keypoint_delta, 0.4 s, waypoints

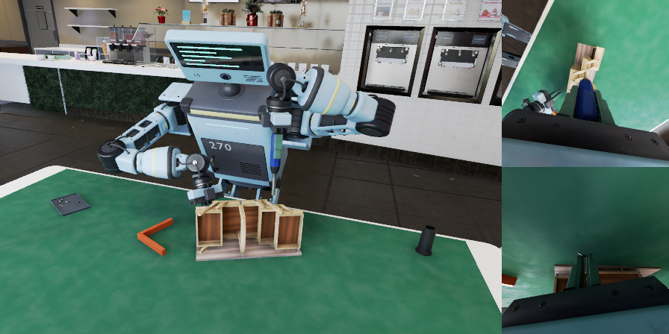R -110 601 965, 27 87 -41, 83 0 56, 6. L 82 312 883, 0 100 0, 13 0 -99, 28. Base. Camera 1386, 1 38 93, 100 -3 0

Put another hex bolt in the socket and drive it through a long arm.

R468495511541506541517506550 L500499501496500526503500471 B500500500
